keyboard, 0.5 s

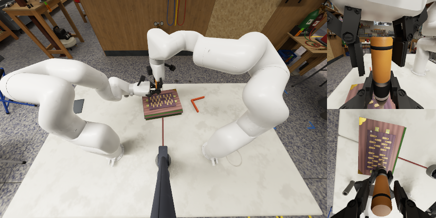R -35 487 500, -2 100 0, 36 0 -93, 52. L -42 545 500, 100 0 1, 1 -1 -100, 31. Camera 794, 0 85 53, 100 0 0

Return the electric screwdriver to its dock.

R> d2 r54 w1 L> x31
